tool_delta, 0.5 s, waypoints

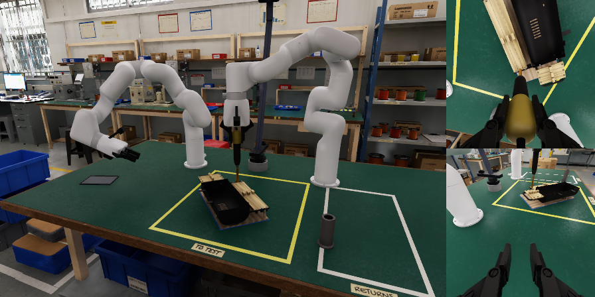R -415 395 1157, 90 42 -7, -8 0 -100, 30. L 49 284 1046, 1 100 -1, -100 1 4, 34. Camera 530, -1 30 95, 100 2 0

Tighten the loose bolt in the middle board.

R500500500500500500500 L500500499499500501466
